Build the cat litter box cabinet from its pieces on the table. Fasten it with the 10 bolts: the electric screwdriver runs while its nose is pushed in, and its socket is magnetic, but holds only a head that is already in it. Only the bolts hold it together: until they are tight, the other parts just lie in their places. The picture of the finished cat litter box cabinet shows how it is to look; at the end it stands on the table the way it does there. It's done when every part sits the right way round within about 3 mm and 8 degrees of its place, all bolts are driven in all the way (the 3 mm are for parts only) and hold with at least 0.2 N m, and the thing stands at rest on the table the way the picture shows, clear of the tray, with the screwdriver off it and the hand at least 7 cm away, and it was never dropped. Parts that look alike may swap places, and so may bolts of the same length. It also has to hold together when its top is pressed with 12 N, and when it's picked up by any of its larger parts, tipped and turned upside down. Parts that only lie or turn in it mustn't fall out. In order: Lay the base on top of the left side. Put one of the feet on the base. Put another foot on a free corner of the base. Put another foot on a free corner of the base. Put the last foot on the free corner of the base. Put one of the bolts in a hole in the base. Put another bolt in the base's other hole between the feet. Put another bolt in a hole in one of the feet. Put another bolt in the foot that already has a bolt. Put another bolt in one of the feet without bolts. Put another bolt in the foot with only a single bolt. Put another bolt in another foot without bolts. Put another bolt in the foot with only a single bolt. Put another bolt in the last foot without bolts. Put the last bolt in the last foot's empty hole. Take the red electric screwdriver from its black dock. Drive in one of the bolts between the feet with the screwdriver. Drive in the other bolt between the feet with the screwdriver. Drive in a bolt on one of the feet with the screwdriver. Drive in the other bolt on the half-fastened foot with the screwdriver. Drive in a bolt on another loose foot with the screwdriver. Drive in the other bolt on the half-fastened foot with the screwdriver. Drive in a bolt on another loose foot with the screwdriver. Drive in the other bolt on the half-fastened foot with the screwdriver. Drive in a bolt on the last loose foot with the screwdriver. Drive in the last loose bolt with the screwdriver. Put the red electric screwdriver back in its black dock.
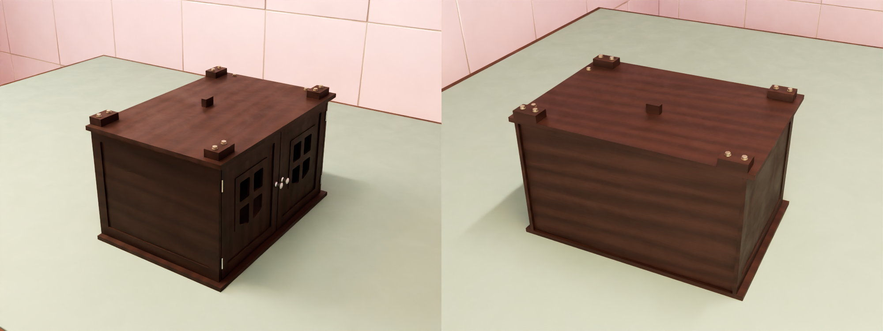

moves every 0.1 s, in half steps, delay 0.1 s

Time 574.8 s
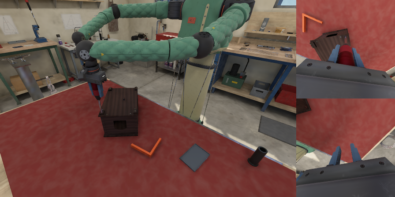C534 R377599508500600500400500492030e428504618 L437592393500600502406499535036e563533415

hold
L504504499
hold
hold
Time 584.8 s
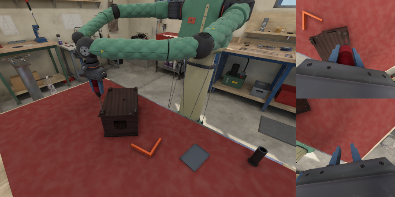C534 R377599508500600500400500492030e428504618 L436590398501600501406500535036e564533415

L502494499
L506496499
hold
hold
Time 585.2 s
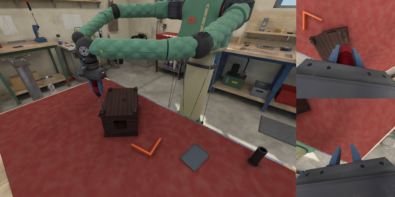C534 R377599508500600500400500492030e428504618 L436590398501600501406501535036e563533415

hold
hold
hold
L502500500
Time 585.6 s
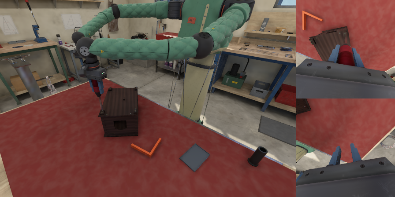C534 R377599508500600500400500492030e428504618 L436590398501600501406500535036e563534415

L504502501
L504504501
hold
hold
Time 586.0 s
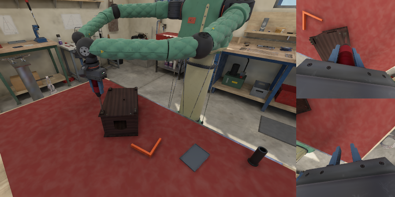C534 R377599508500600500400500492030e428504618 L436590398501600501406500535036e563534415

L504504501
hold
hold
hold
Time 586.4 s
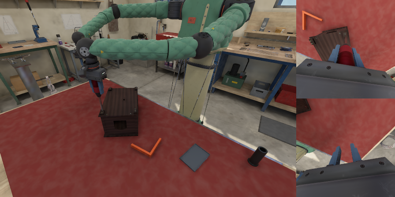C534 R377600508500600500400500492030e428504618 L436591398501600501406501535036e563534415

L504504501
hold
hold
L504504501
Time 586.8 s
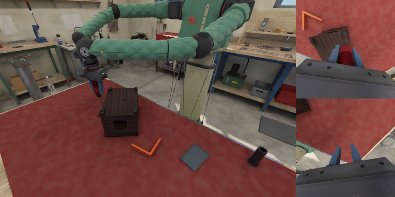C534 R377599508500600500400500492030e428504618 L436591398501600501406501535036e563534415

hold
hold
hold
L504504501
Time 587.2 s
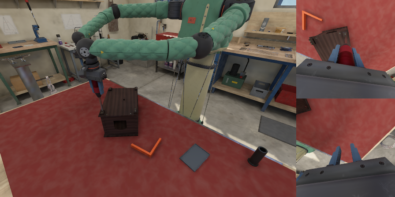C534 R377599508500600500400500492030e428504618 L436591398501600501406501535036e563534416

hold
hold
hold
hold
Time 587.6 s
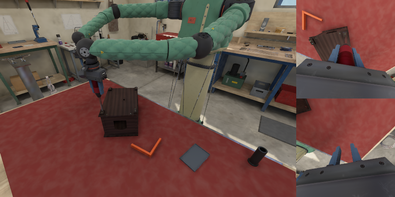C534 R377599508500600500400500492030e428504618 L436591398501600501406501535036e563534416

hold
hold
L504504501
hold
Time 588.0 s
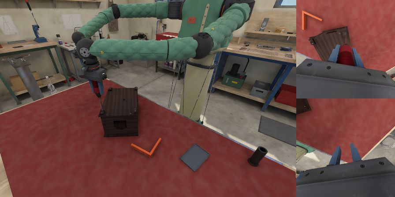C534 R377599508500600500400500492030e428504618 L436591398501600501406501535036e563534416

hold
hold
L504504501
hold
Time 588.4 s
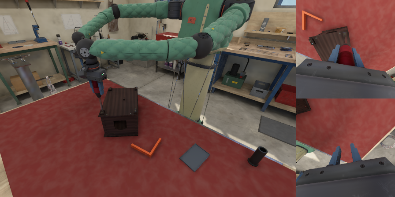C534 R377599508500600500400500492030e428504618 L436591398501600501406501535036e563534416

hold
L504504501
hold
hold
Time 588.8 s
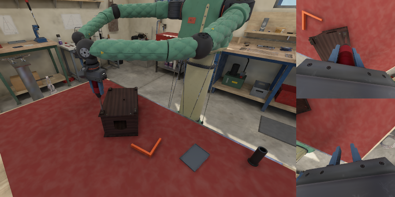C534 R377599508500600500400500492030e428504618 L436592398501600501406501535036e563534416

L503504503
hold
L504504501
L504504501
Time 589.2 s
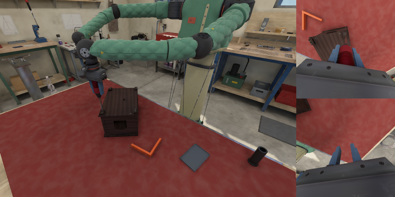C534 R377599508500600500400500492030e428504618 L436592398501600501406501535036e563534416

hold
hold
L504504501
hold
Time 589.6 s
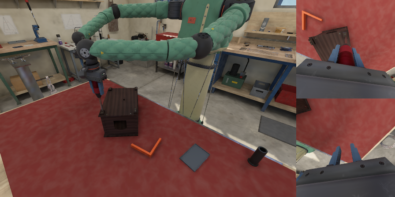C534 R377599508500600500400500492030e428504618 L436592398501600501406501535036e563534416

hold
L504504501
hold
hold
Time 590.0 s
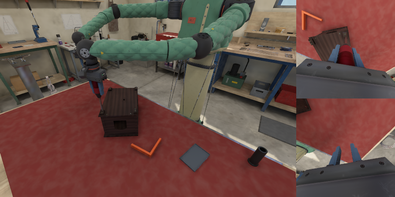C534 R377599508500600500400500492030e428504618 L436592398501600501406501535036e563534416

L503506503
hold
L504504501
hold
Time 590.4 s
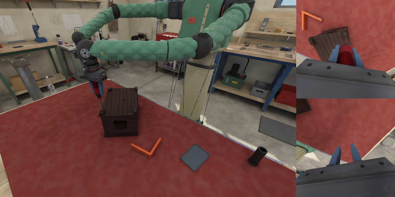C534 R377599508500600500400500492030e428504618 L436592398501600501406501535036e563534416

hold
hold
hold
L503504503
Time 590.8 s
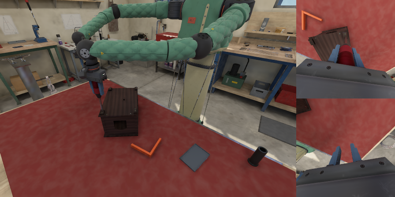C534 R377599508500600500400500492030e428504618 L436592398501600501406501535036e563534416

hold
L504506501
L504504501
hold
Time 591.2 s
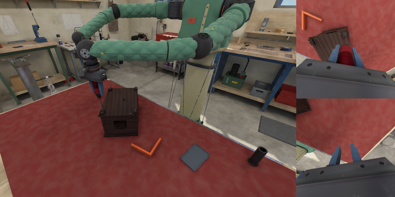C534 R377599508500600500400500492030e428504618 L436592398501600501406501535036e563535416

L504504501
hold
hold
hold
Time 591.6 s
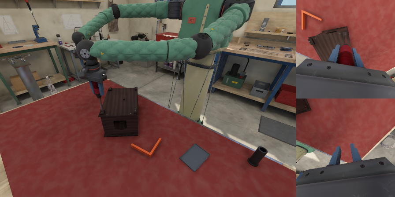C534 R377599508500600500400500492030e428504618 L436592398501600501406501534036e563535416

L503506503
hold
hold
L504504501
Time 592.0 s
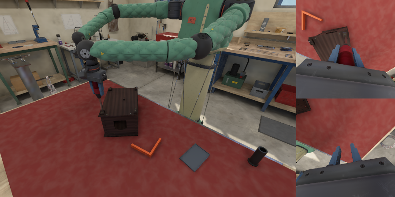C534 R377599508500600500400500492030e428504618 L436593398501600501406501535036e563535416

hold
hold
hold
hold
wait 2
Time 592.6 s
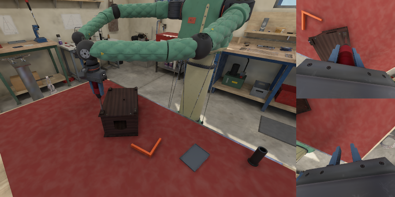C534 R377599508500600500400500492030e428504618 L436593398501600501406501535036e563535416

hold
hold
Le435654643
hold
hold
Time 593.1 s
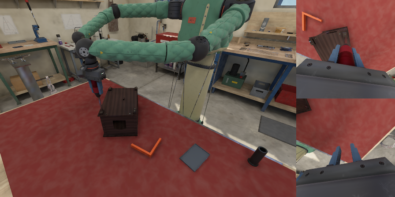C534 R377599508500600500400500492030e428504618 L434591399500600500407500537036e561538419

hold
hold
L512510501499500496500
L508508500
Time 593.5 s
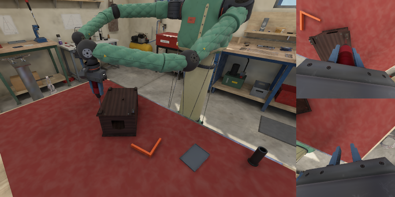C534 R377599508500600500400500492030e428504618 L436592398499600501406499535036e558557432

L504504499
hold
hold
hold
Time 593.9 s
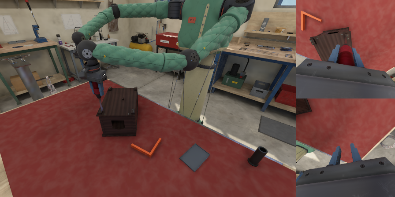C534 R377600507500600500400500492030e428504617 L436593397500600501406500535036e558556433

hold
hold
hold
hold
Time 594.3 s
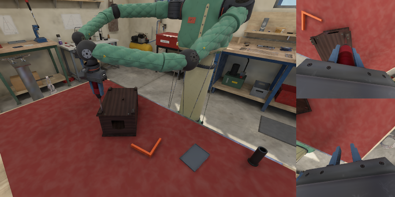C534 R377599508500600500400500492030e428504617 L436593397501600501406501535036e557556433

hold
hold
hold
hold
